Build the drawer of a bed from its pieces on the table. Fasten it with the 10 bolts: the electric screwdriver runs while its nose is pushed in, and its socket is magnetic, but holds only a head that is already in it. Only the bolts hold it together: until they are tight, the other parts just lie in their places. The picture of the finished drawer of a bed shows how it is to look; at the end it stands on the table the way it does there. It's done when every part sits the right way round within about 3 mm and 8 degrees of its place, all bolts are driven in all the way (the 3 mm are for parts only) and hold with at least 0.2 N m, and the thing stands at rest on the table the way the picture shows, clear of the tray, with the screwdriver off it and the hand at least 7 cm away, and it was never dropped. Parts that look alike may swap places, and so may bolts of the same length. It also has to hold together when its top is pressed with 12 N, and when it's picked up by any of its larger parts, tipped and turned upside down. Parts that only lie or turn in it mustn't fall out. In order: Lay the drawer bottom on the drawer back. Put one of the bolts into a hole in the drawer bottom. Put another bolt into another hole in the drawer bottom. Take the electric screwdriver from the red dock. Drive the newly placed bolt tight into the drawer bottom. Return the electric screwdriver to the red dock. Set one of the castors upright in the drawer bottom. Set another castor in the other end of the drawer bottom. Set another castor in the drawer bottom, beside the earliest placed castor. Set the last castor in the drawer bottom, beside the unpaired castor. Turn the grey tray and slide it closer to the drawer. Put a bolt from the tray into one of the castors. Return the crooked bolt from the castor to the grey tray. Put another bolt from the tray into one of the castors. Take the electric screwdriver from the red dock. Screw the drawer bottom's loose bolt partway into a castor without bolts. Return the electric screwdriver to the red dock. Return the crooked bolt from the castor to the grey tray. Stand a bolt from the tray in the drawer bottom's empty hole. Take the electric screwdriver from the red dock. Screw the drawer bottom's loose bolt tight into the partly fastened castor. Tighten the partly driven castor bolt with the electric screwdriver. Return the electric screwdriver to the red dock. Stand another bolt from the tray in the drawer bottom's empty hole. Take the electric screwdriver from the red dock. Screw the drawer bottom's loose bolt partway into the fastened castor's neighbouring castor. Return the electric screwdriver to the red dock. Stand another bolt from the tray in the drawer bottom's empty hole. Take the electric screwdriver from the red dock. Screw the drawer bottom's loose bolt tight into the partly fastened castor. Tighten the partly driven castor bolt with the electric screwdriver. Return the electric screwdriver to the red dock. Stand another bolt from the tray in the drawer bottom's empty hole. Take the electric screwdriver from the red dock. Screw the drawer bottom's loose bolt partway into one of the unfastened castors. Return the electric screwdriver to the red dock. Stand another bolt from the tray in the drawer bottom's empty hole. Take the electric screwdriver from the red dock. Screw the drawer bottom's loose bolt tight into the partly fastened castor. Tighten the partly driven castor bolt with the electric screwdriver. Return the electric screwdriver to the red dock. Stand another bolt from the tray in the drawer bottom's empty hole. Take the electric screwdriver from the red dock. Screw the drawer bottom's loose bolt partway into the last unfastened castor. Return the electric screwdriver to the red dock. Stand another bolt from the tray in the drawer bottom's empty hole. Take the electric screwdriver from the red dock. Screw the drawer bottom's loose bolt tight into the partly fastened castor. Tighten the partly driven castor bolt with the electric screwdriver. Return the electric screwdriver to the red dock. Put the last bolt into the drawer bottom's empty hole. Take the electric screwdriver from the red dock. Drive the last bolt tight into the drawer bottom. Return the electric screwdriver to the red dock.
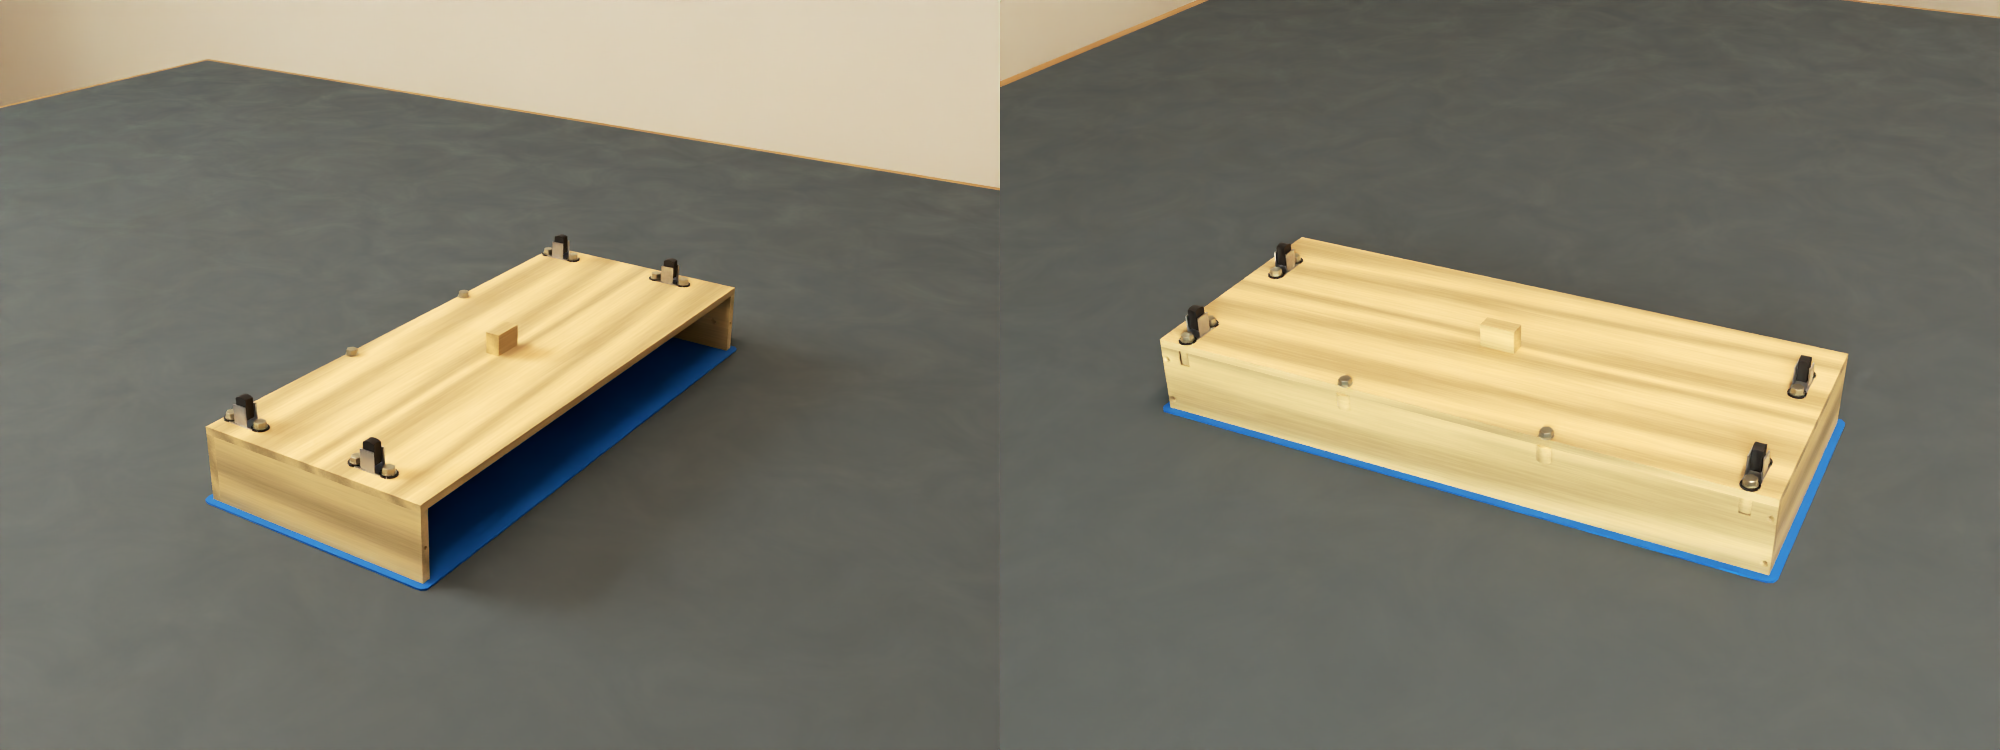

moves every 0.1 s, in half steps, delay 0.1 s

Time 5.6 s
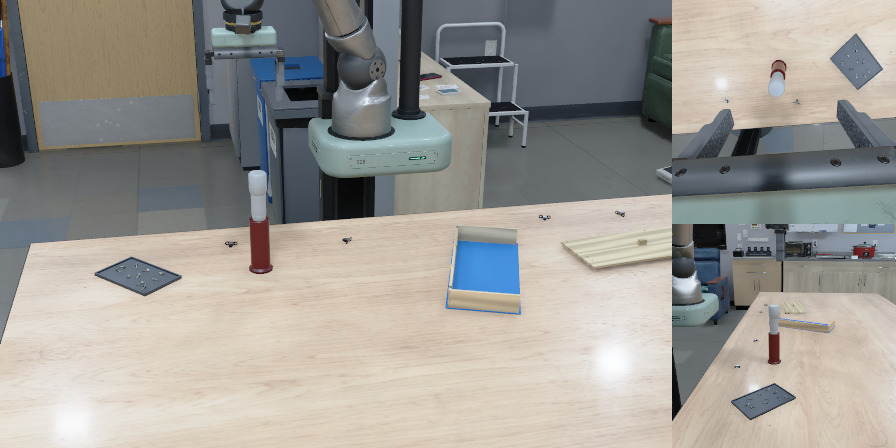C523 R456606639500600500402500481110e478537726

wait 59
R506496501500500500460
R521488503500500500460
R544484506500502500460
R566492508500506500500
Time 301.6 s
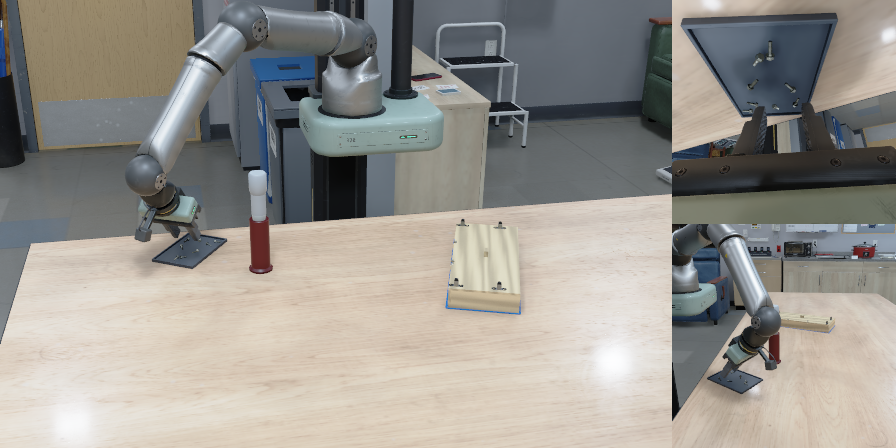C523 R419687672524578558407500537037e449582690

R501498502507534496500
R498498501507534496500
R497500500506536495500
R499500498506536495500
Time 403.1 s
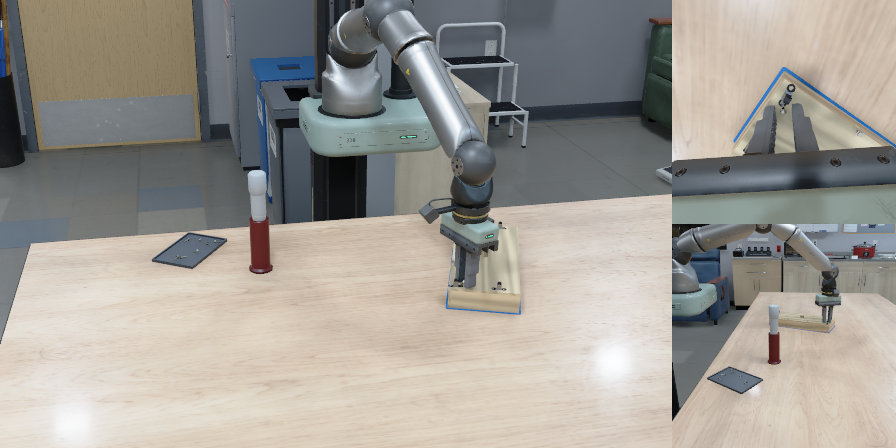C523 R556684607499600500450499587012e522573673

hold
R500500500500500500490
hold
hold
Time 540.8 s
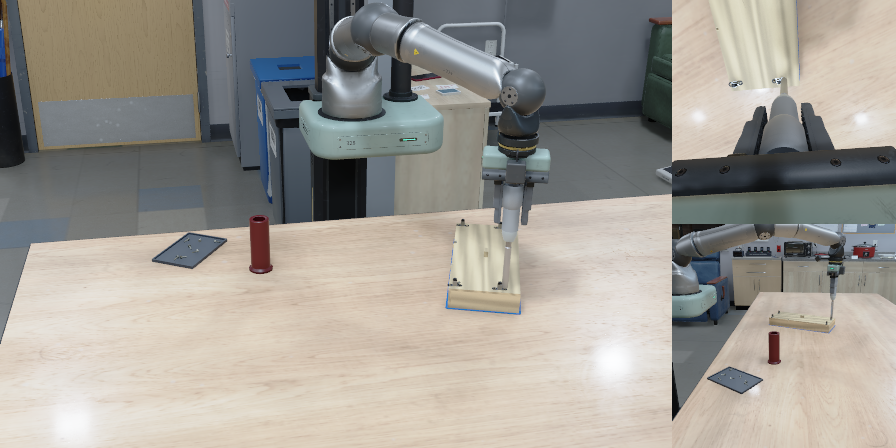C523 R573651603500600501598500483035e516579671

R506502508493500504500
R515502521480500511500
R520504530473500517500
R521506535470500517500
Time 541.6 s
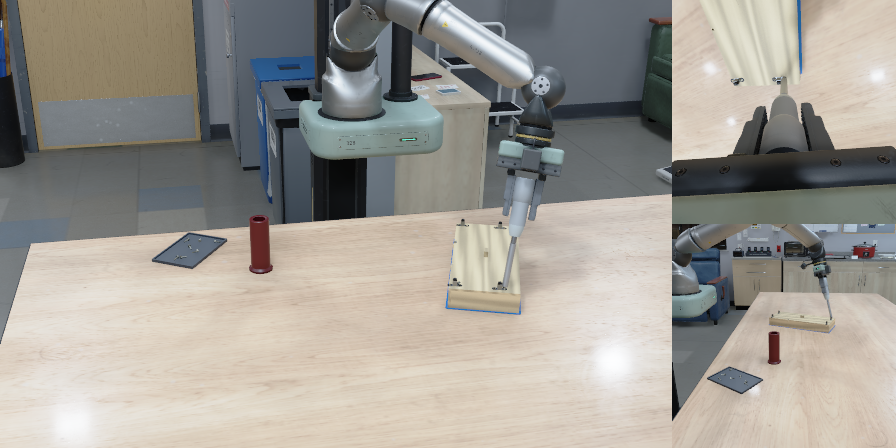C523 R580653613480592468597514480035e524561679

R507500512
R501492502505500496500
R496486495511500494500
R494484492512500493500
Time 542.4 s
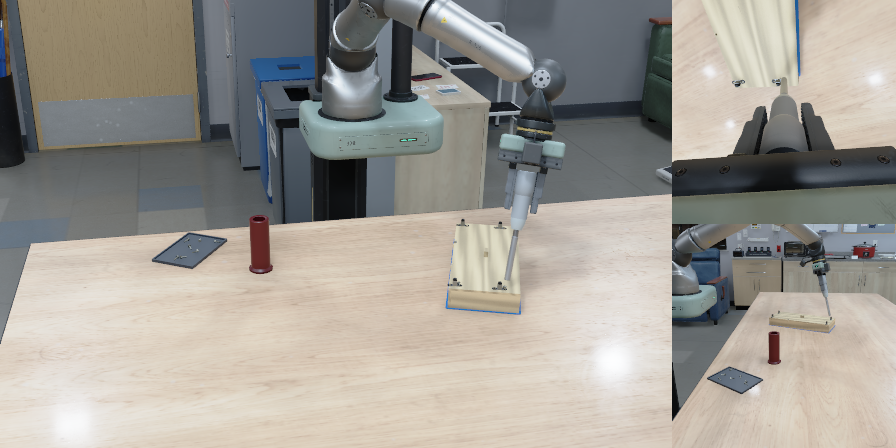C523 R579649612486596478598510482035e518564677

R491486489512500493500
R492488491508500494500
R498492494505500496500
hold
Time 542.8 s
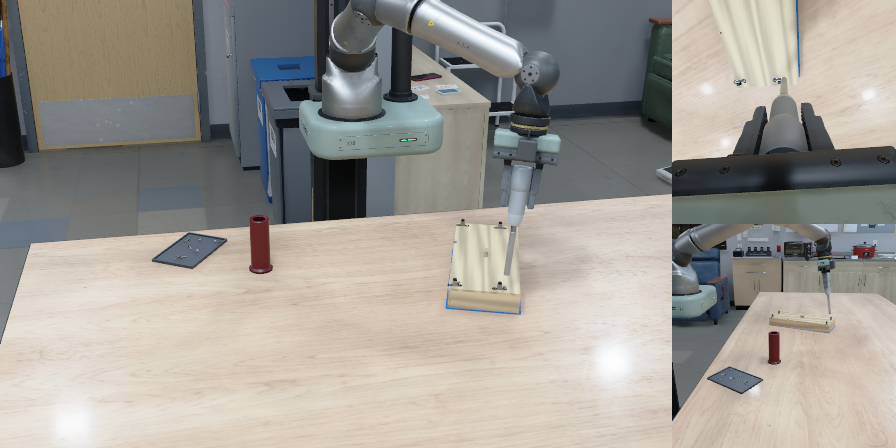C523 R577646610491599486598506482035e516566676

hold
hold
hold
R500498500
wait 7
R494490502
R484474506500502500500
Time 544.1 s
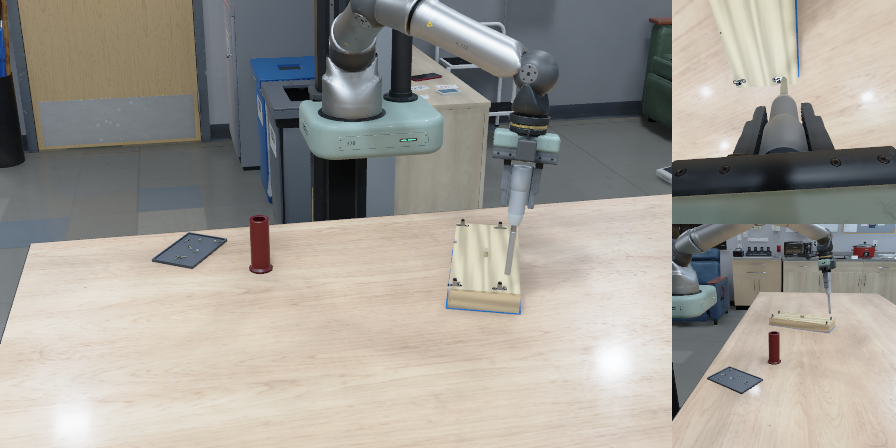C523 R577646609491599487598506482035e516566676

R465466511502508499500
R444466517502516499500
R431472520502524499500
R427478524504530499500e446466519
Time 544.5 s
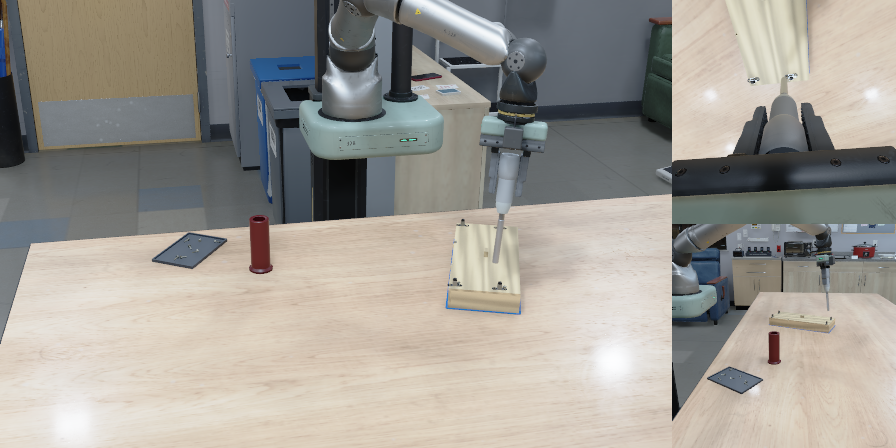C523 R568639612491599488596506474035e507557680

R425484523506532498500
R420484519503534497500
R420484522503534497500
R420486522503534497500
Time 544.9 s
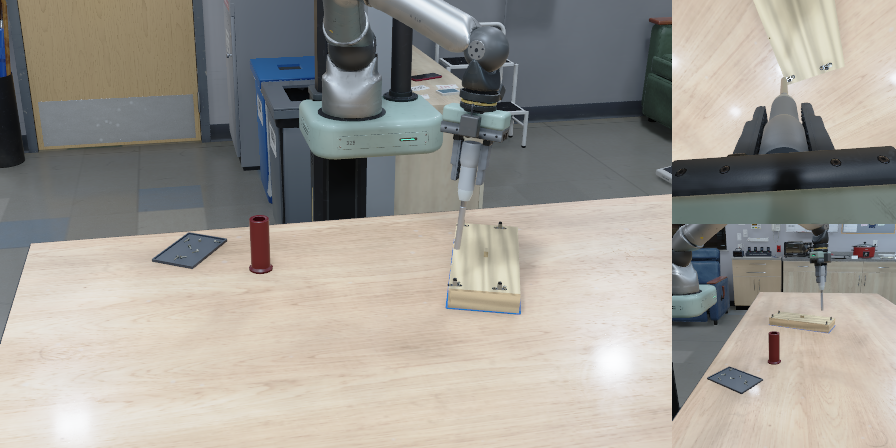C523 R551636617490599493587505451035e495550685

R420490522503534497500
R423490522503534497500e453476531
R423490522502534496500
R421490521500534497500
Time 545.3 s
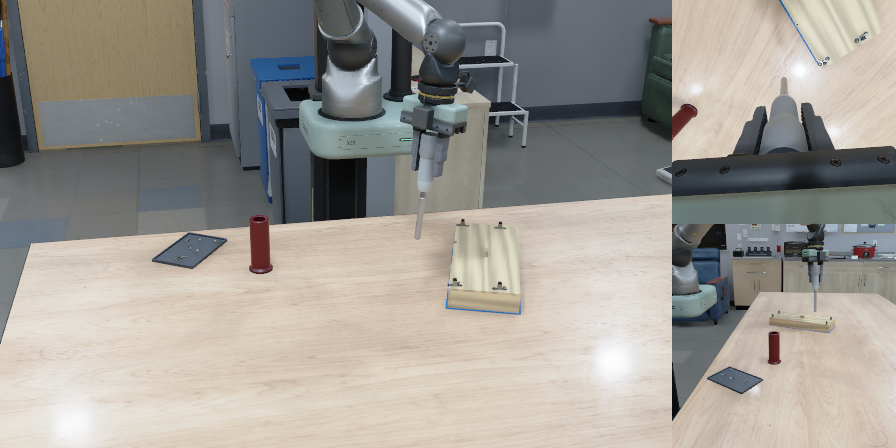C523 R533634622492600497571504430035e485544693

R421490524502534499500
R419490525503534497500
R418490526502534496500
R418488526499534496500e460480543
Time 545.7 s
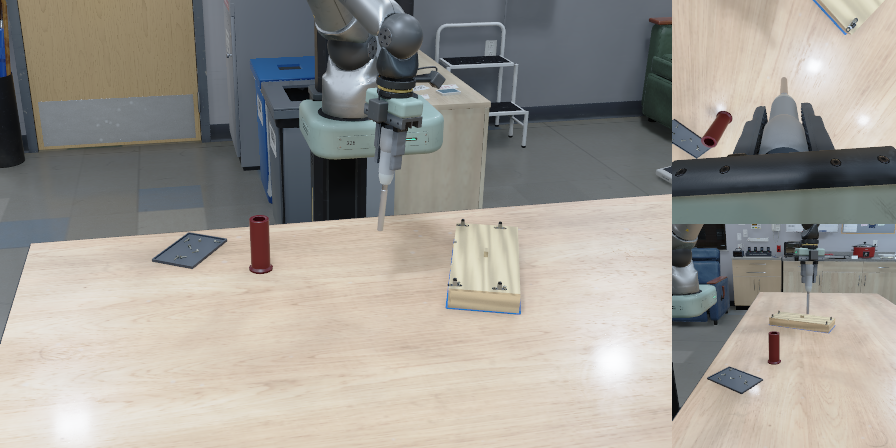C523 R515632627494600500550503414035e477538702

R419488525500534497500
R417488525502534496500
R415488526502534496500
R415486526500534497500
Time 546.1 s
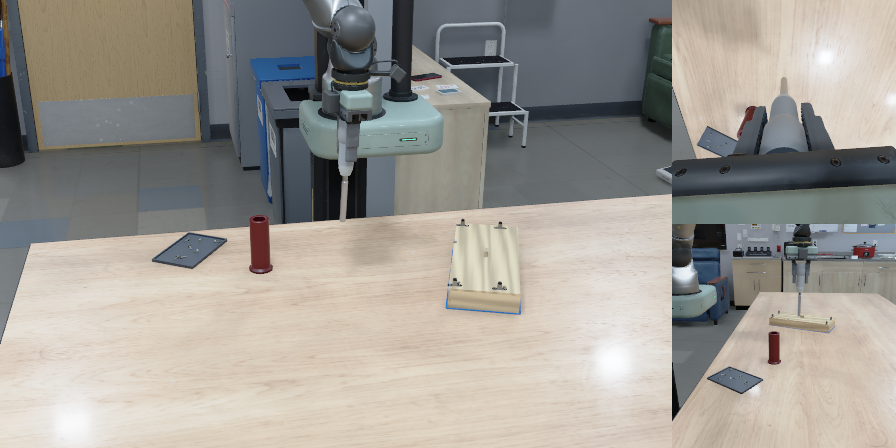C523 R499630632497600501529502404035e471535709

R418488526497534497500
R415492529499534498500
R416494530500532497500
R419494531499530496500e476492540
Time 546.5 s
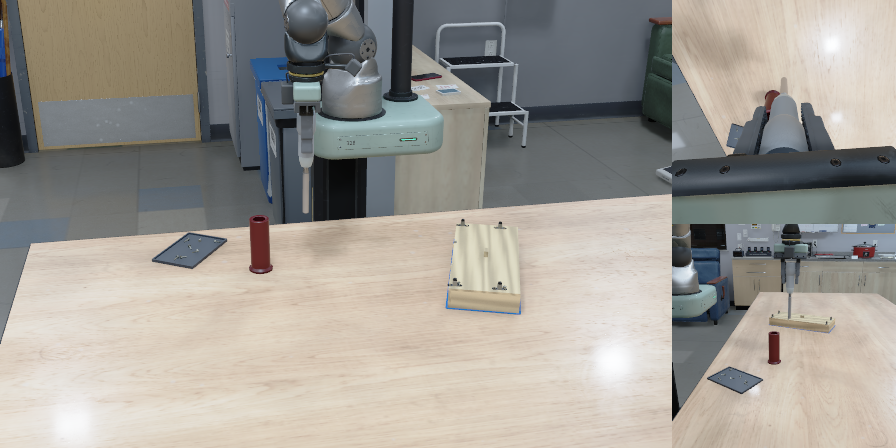C523 R478628639500600501500501400035e465531720

R425496531499526498500
R434498526500518500500
R452504517500508500500
R468514511
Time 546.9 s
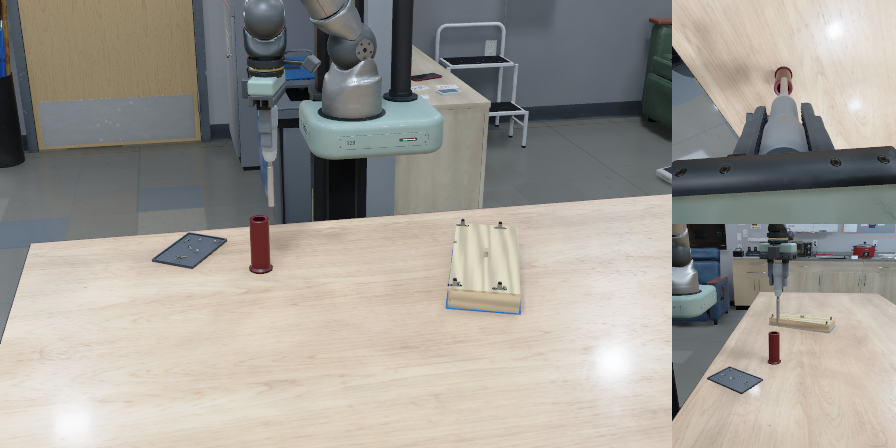C523 R464627644501600500484500401035e462530726

R484516506
R496506501500500500500
hold
hold
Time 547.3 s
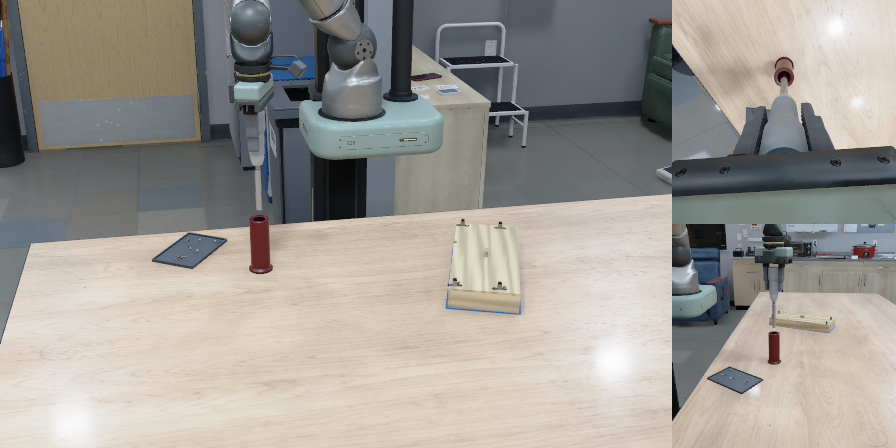C523 R459630645502600500483500401035e460531727

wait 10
R500504500
R501520502
R501538502
R501554502
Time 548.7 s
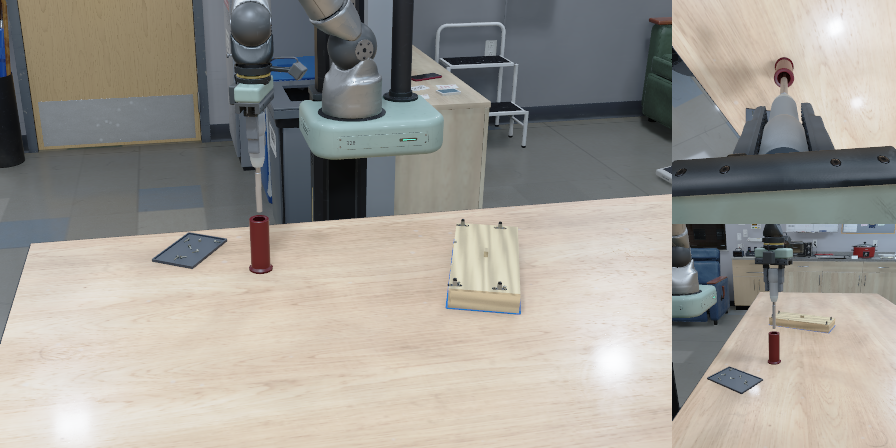C523 R459633646502600500483500401035e459532725

R501562502
R500562500e479526478
R497556500
R498550501
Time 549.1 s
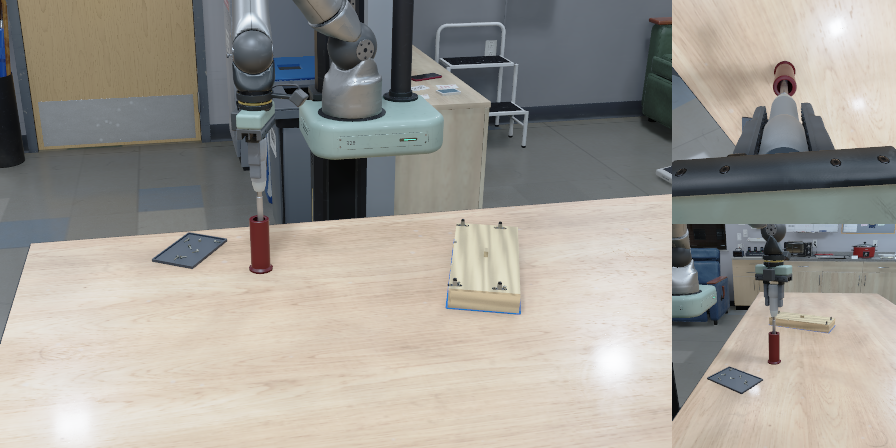C523 R459647646502600500483501401035e455538720

R501542502
R501536502
R498532501
R498524501
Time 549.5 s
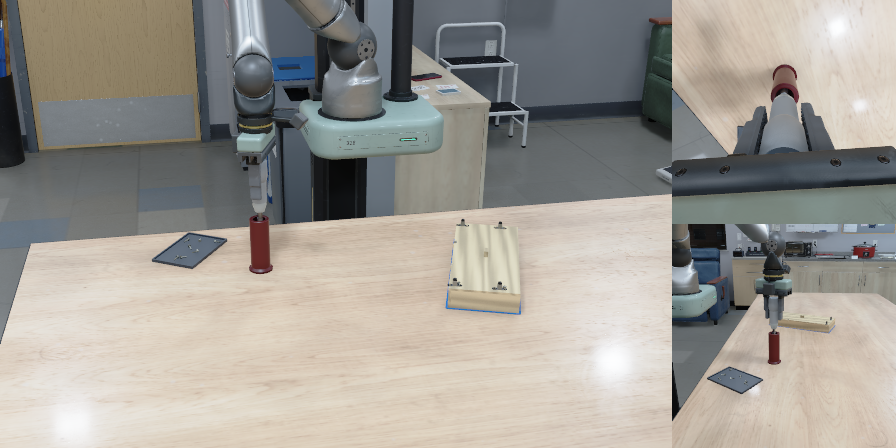C523 R459657646502600500483501401035e453542716

R500518500
R500514500
R502508499
hold
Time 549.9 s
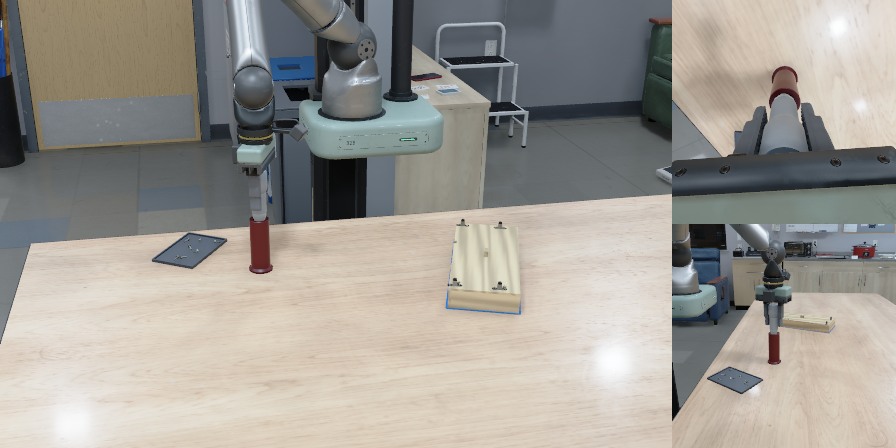C523 R459661646501600500483500401035e453543715

hold
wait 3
R501502502500500497525
hold
R501500502500500500500
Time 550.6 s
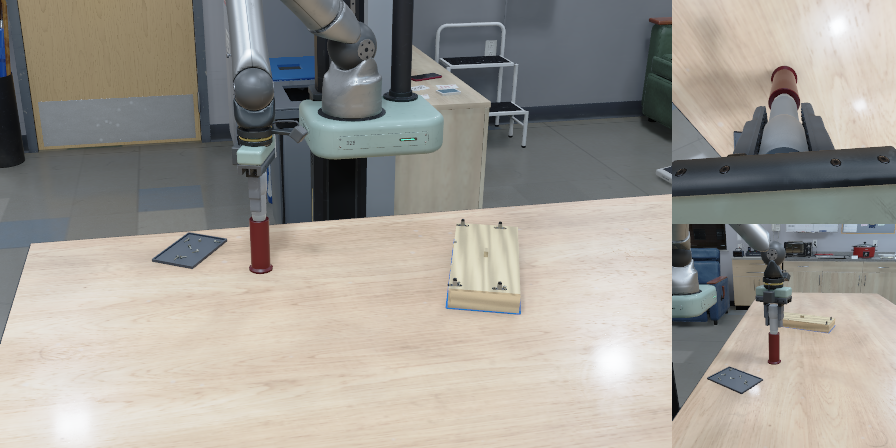C523 R459661646502600500483500401056e452543715

hold
hold
hold
hold
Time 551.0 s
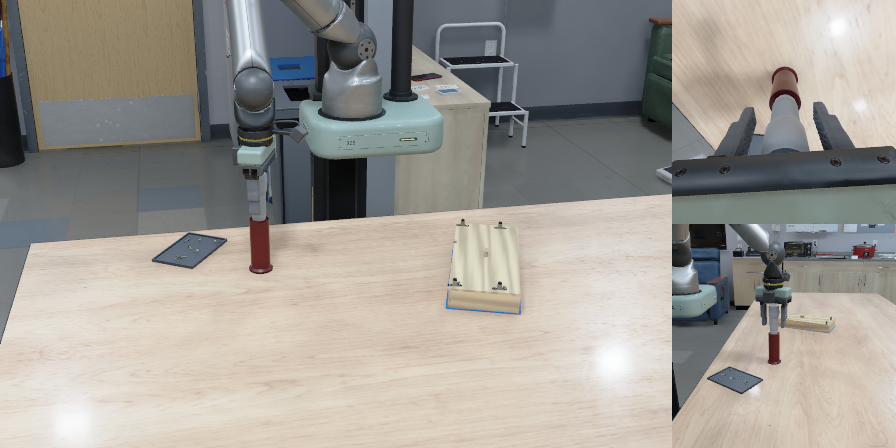C523 R459661646502600500483500401060e453543715

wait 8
R499488498
R499468498
R497444500
R497424500
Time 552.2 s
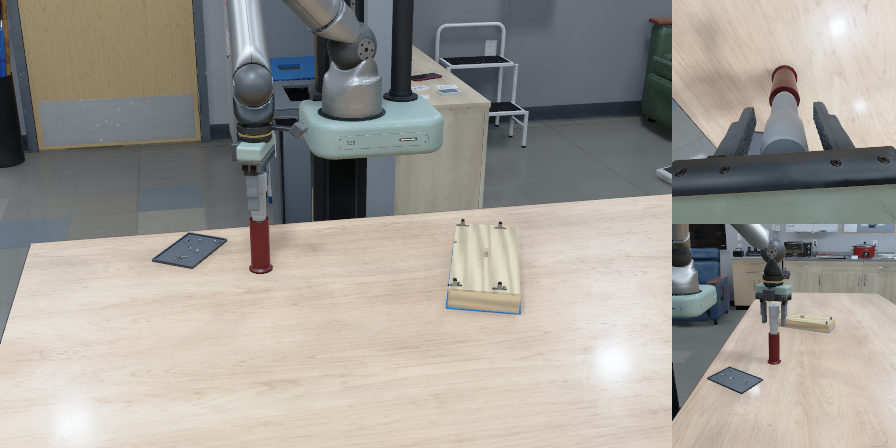C523 R459656646502600500483500401060e454540718

R500412497500502500500e516466536
R509406495500506500500
R522414492502514499500
R540432485502526499500
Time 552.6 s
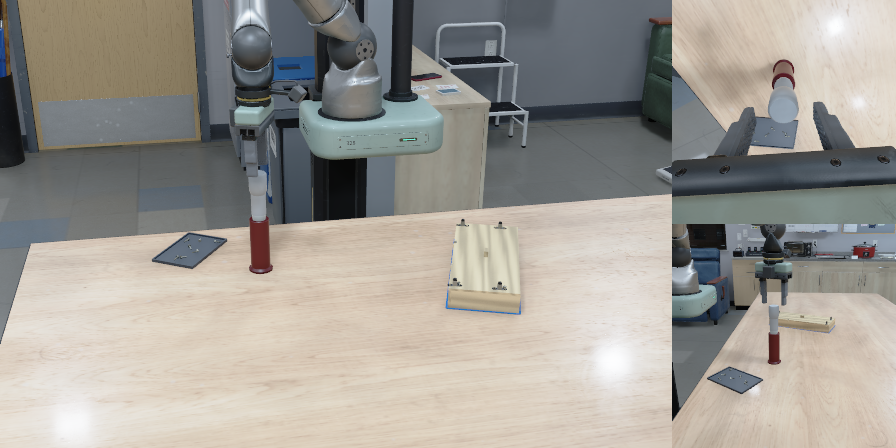C523 R459639645501600500481500402060e458534723

R549452481500532500472
R550470482500534500500
R549480481500536500500
R547488479500536500500
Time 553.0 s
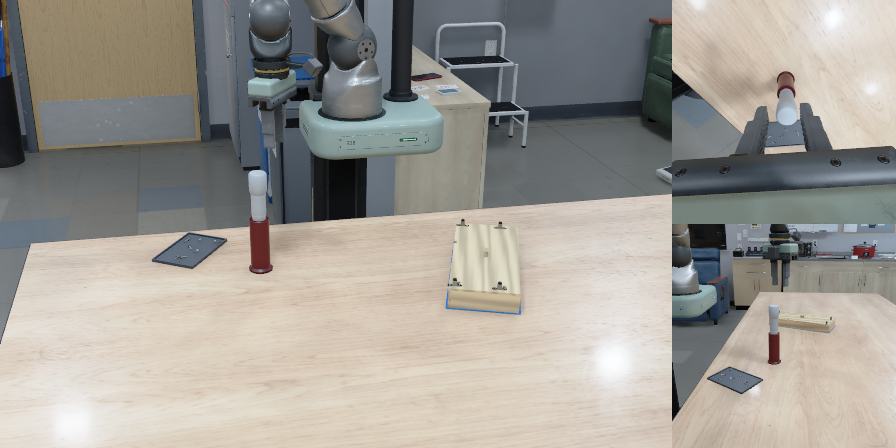C523 R469627642502600499460500409032e466529724

R549492481500534500500
R550494482500534500500
R550496482500536500500
R547498482500536500500
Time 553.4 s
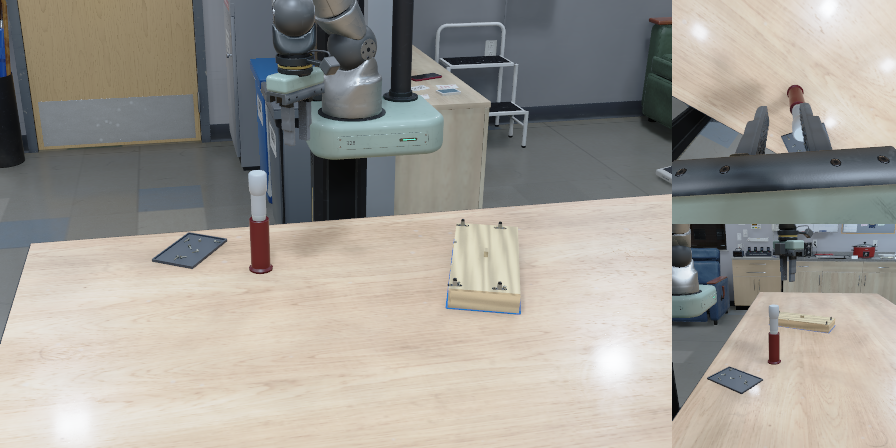C523 R482625637501600499434500425032e474527719

R549498481500534500500
R550498482500534500500e519504479
R550498479500534500500
R549500478500536500500
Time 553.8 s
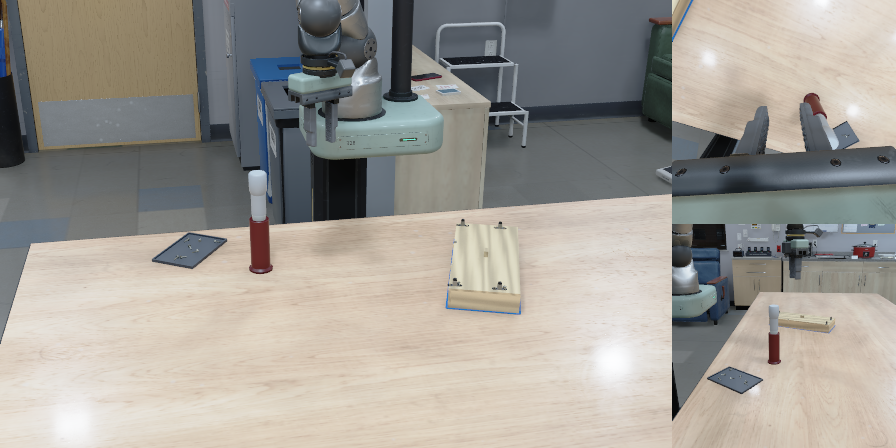C523 R493625633501600499416500446032e479528714

R552502478500536500500
R550500479500534500500
R549498481500534500500
R550498479500536500500
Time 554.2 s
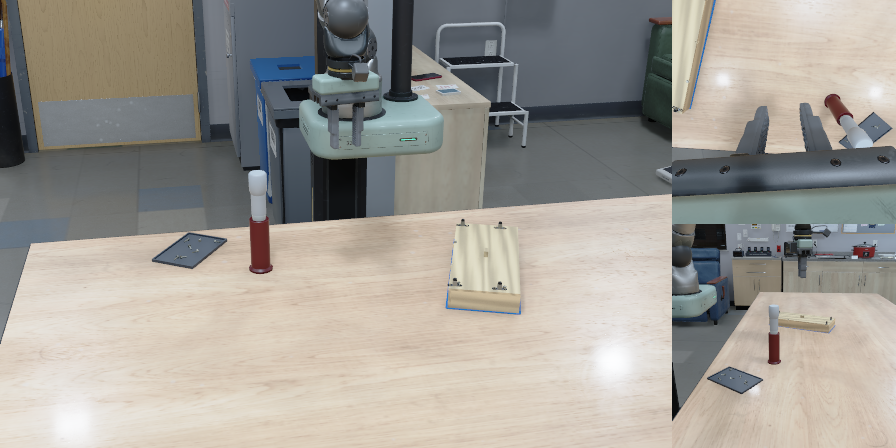C523 R504625629500600499405500470032e486529709

R550500479500536500500
R549500481500534500500
R550502482500534500500
R550502479500534500500
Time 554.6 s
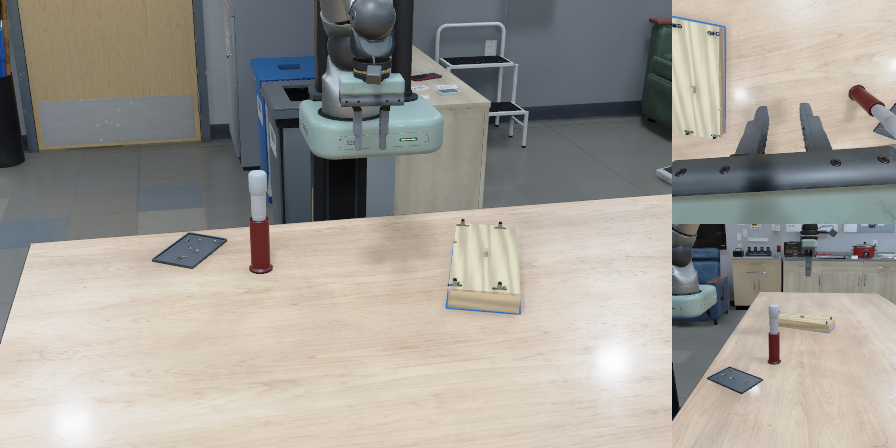C523 R515624624500600499400500497032e493531704

R550502479500534500500
R549502481500536500500
R537502485500528500500
R519500492
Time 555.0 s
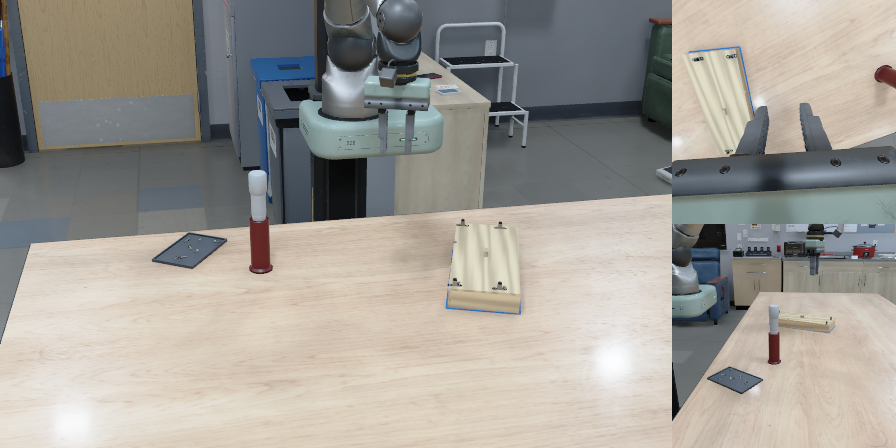C523 R526625620500600499403500524032e499534700

R504500499499502498500
hold
hold
R502500499500502500500
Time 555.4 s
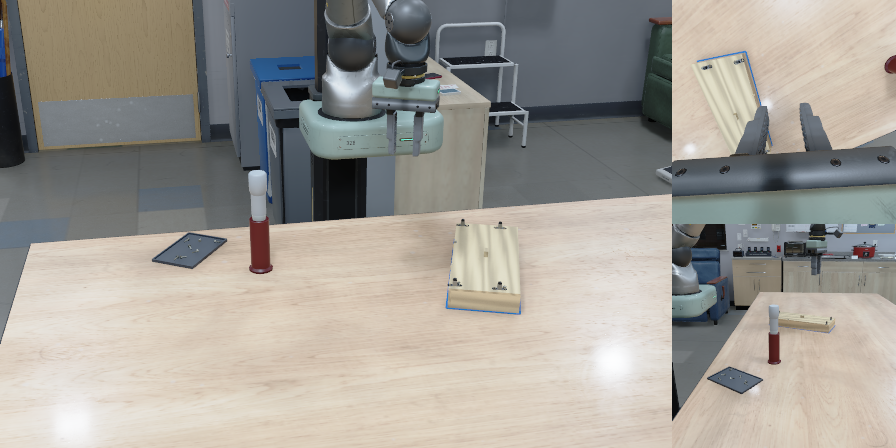C523 R527625620500600499404500526032e499534700

R516502492500514500500
R537504482500526500500
R547508479501534502500
R549512481501536502500
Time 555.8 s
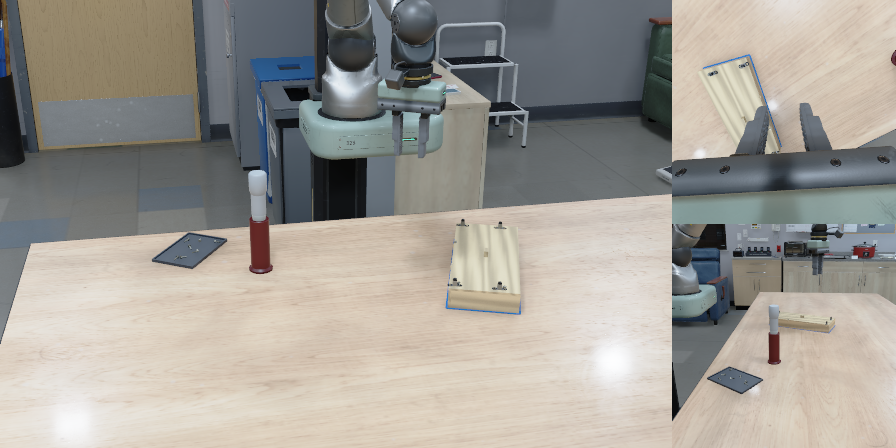C523 R532626617500600499408500539032e504536696

R546514480500536500500e526524476
R545518479499534498500
R542524478500534500500
R542530481500536500500
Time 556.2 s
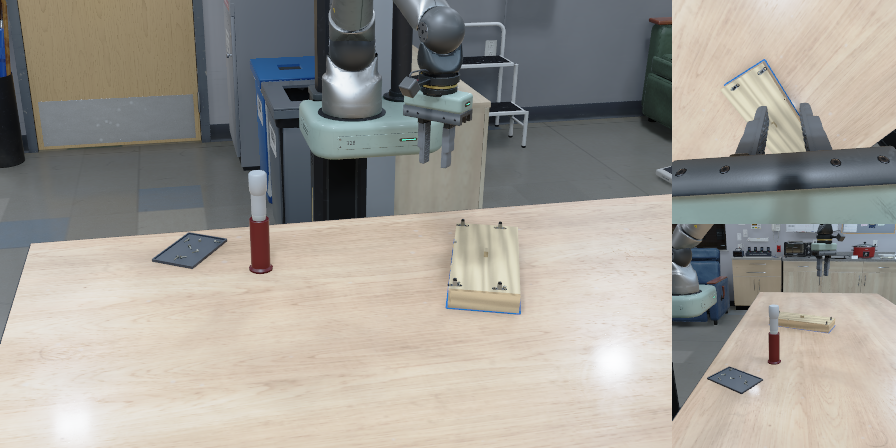C523 R543629613500600500422500563032e511542691

R536536484500536500500
R530540486498534501500
R527544486498534501500
R524546488499534498500
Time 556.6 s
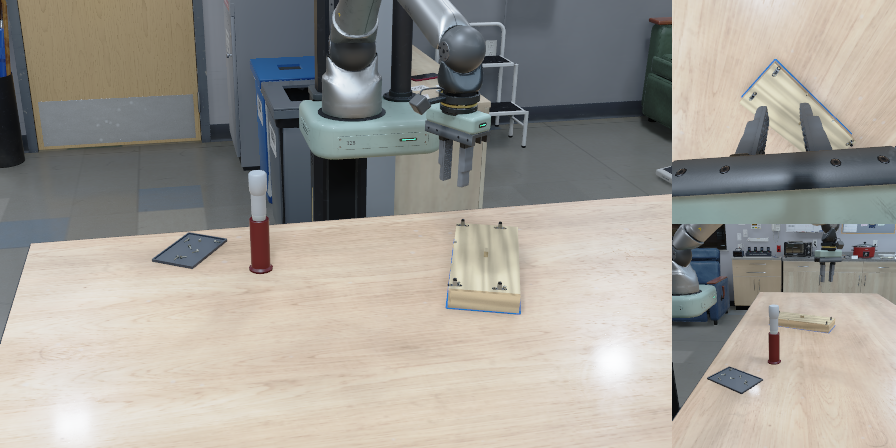C523 R550637609499600500442499582032e518548687

R518548490499536498500
R514546491500536500500
R512550495500534500500
R506552498500534500500
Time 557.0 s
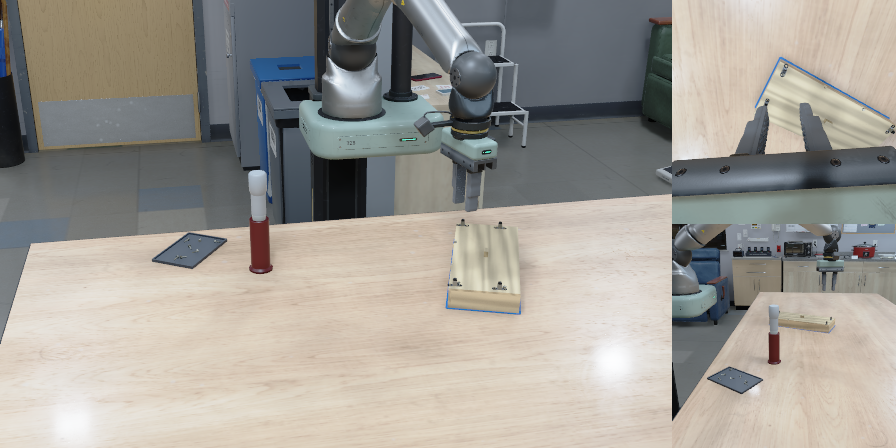C523 R554648607499600500467500594032e522554683

R502552499500534500500
R500554497500534500500
R500558497500534500500
R500562497497534500500e507530484
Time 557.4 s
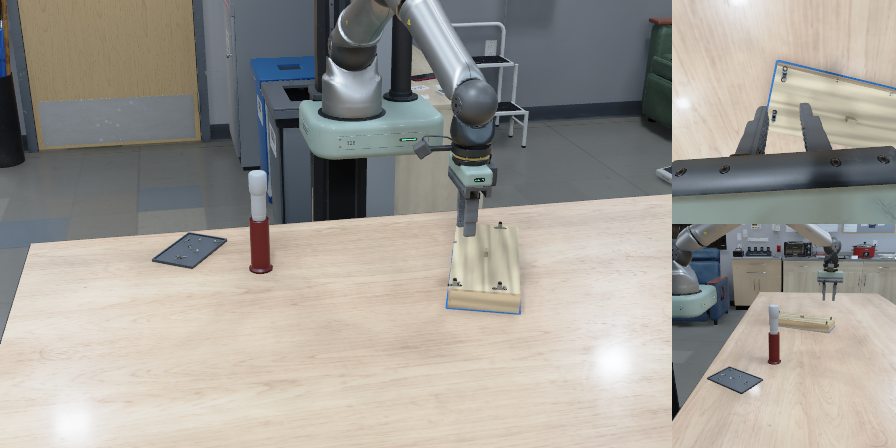C523 R555660607499600501492499600032e526560680

R499566498498528501500
R498568501500518500500
R501556502500508500500
R500538500
